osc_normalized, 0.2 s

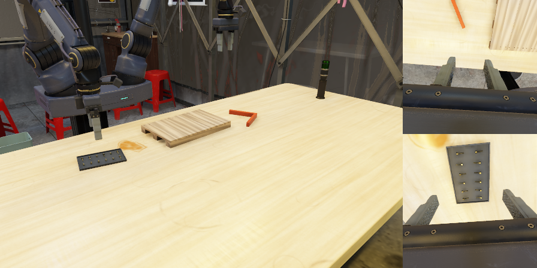R 475 -181 111, 0 0 -100, 97 -22 0, 110. L 400 447 304, 0 0 -100, 1 -100 0, 48. Base. Camera 1380 -474 477, -72 58 -40, 63 78 0

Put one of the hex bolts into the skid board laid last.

[0.000, -0.009, -0.002, 0.005, 0.000, 0.000, -0.99, -0.001, -0.010, 0.003, 0.004, 0.000, 0.000, 0.13, 0.000, -0.125, 0.000]
